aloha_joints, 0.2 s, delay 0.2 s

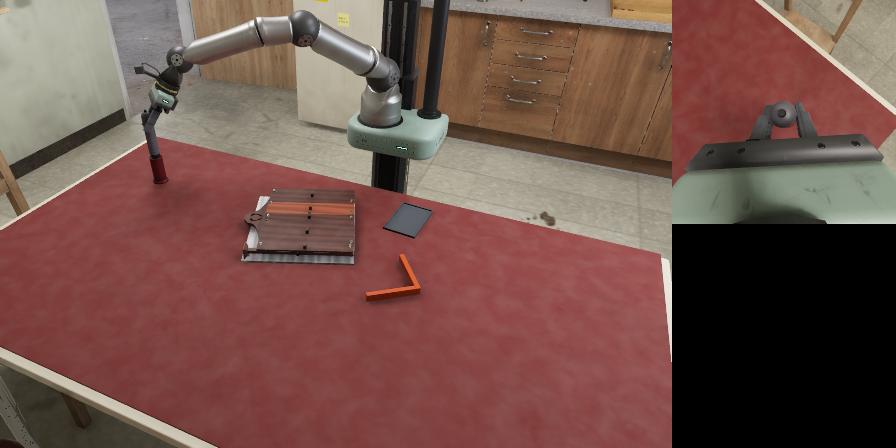R joints 25 53 -40 63 48 40 -27, 604 -549 954, 42 -40 -82, -69 -73 0, 31. Torso joints 453. Base. Camera 1690 539 1616, -75 -32 -58, -40 92 0
[0.435, 0.928, -0.693, 1.106, 0.835, 0.706, -0.467, 0.28, 0.453, 0.000, 0.000, 0.000]

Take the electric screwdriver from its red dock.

[0.434, 0.923, -0.696, 1.104, 0.831, 0.714, -0.462, 0.00, 0.453, 0.000, 0.000, 0.000]
